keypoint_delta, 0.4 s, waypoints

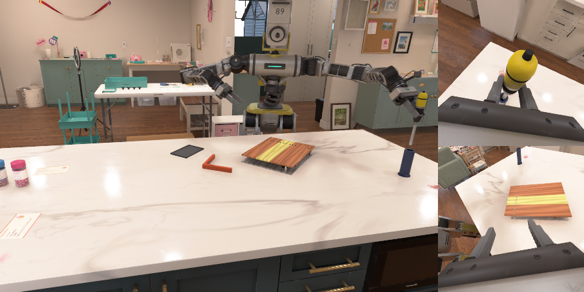R 105 338 1597, 77 59 -24, -30 0 -95, 69. L 797 291 1222, 36 63 -69, -88 -1 -47, 31. Base. Camera 559, 1 34 94, 100 -2 0

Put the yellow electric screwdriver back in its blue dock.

R500500500501500505499500497 L498571500510499504493498495 B500500500
